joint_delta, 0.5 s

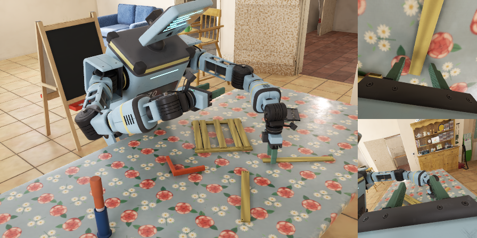R joints 109 46 -60 79 -23 63 -68, 591 -151 389, 0 100 0, 100 0 0, 58. L joints 112 9 -93 43 -92 81 78, 669 132 21, -1 0 -100, 70 -72 -1, 58. Torso joints 358. Base. Camera 1319 -1015 810, -65 62 -43, 70 71 -4

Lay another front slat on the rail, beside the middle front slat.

L494496499493498494497500 B500500500
